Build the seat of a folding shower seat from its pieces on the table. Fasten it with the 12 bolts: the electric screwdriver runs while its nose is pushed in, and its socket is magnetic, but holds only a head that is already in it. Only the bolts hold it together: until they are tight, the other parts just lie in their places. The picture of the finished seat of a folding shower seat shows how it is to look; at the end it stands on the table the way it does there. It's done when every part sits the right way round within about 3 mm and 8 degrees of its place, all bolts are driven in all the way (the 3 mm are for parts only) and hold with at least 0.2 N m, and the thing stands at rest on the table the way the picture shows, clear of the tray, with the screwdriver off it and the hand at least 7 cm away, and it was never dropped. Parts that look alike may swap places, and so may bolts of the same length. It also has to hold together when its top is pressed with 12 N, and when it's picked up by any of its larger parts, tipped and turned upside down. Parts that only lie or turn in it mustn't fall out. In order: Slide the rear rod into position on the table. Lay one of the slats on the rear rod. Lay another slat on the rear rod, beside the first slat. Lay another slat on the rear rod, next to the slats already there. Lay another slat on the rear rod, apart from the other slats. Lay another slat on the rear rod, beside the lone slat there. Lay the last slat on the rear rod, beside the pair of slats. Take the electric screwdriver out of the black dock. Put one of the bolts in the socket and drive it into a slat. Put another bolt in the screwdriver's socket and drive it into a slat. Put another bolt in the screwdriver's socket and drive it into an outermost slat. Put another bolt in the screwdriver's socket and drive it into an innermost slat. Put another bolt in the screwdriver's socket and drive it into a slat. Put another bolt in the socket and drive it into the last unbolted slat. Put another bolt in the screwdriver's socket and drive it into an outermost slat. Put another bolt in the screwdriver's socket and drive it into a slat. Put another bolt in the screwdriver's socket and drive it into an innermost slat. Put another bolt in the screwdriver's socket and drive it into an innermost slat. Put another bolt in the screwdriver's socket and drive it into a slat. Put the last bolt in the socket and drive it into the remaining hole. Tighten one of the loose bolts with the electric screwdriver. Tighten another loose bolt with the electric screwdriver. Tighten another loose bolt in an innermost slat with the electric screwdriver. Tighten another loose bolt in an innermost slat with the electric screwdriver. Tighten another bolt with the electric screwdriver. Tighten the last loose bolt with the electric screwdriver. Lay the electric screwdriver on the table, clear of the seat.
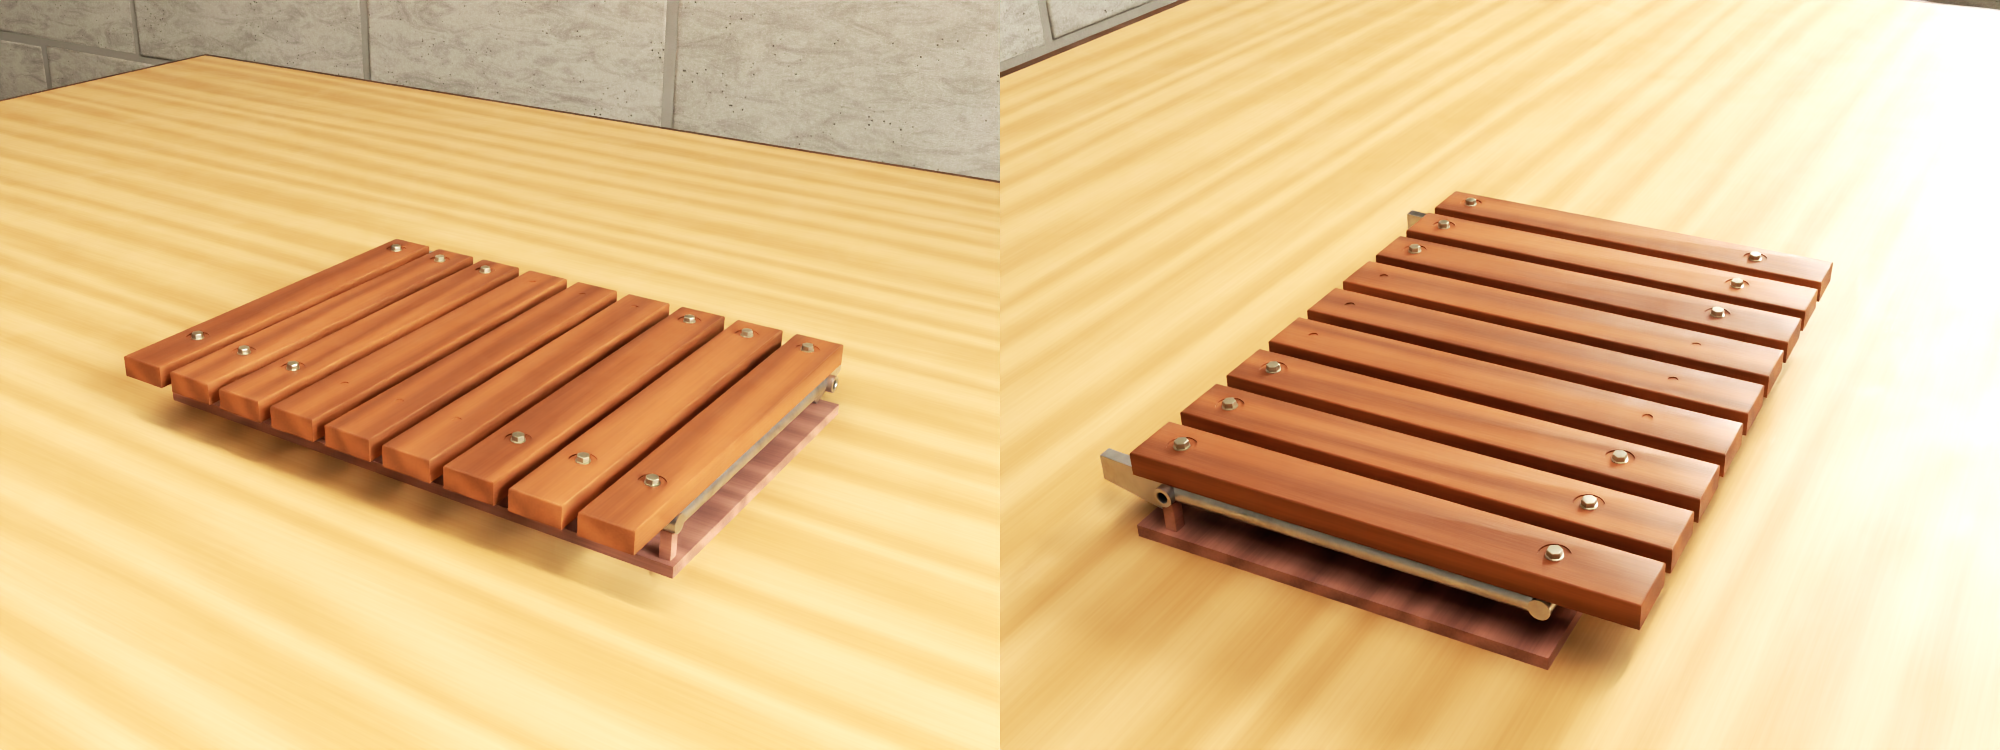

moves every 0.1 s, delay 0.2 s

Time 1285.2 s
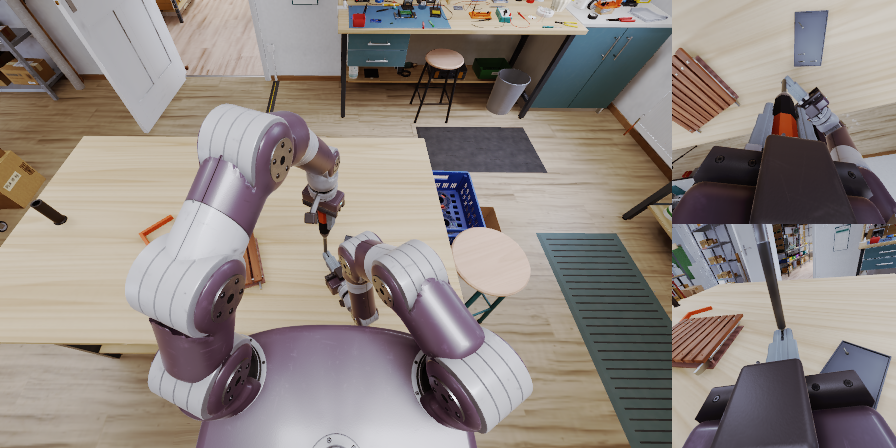C556 R491709359451513586587500549002e514634318 L492665360499600499589500454031e473559313

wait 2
L500499498
L500497499
L500496499
L500496499
hold
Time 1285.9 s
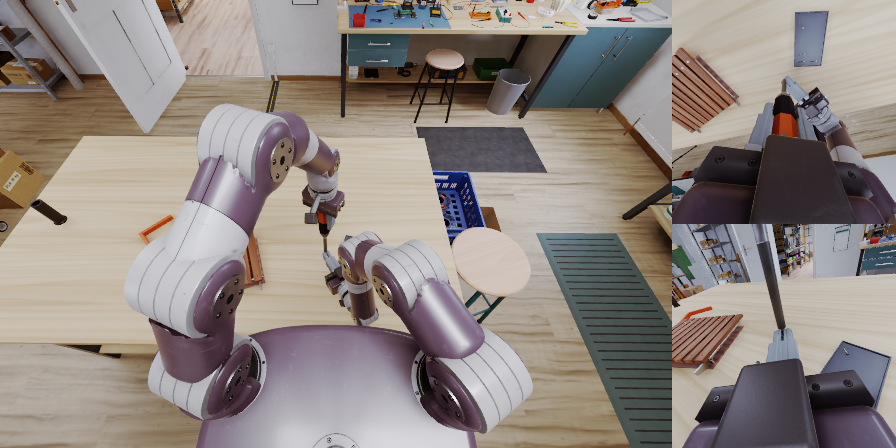C556 R491709359451512586587500549002e514634318 L491665360499600499589500454031e473558313

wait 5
L500498499
hold
hold
hold
hold
